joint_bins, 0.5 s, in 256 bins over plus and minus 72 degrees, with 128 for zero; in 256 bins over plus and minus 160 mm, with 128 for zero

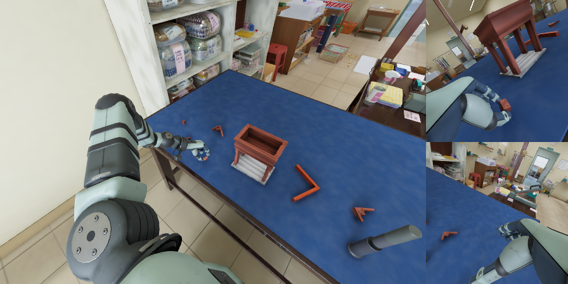R joints 142 50 -24 50 -55 -54 9, 522 -504 1084, 0 50 -87, 100 0 0, 81, tips 13 -10 103, 18 89 104, 3 89 105, -11 90 102. L joints 111 58 -9 86 -50 -16 -57, 460 384 798, 11 -43 -90, -92 31 -26, 7, tips 13 -25 104, 13 -52 105, 5 -37 54, -9 -36 48. Torso joints 708. Base. Head 39 48. Camera 115 50 1439, 52 42 -74, 63 -77 0

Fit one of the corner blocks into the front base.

128 128 128 128 128 128 128 255 128 128 128 128 128 128 128 128 128 128 128 128 128 118 117 129 115 129 83 14 128 131 129 128 124 129 128 128 131 128 129 131 128 128 128 128 128 128
